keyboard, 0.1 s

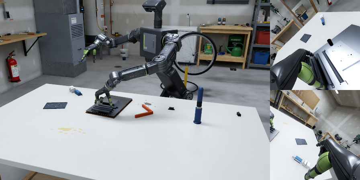R -367 458 1838, -22 94 -26, -62 -34 -70, 72, tips 15 -12 123, 15 106 123, 6 43 75, -10 40 66, -21 39 59. L -209 651 1434, 1 100 1, 92 0 -39, 72, tips 16 12 123, 15 -106 124, 6 -44 75, -10 -41 66, -21 -39 60. Base. Camera 1476, 0 36 93, 100 0 0

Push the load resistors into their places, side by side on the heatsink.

L> d4 f2 w6
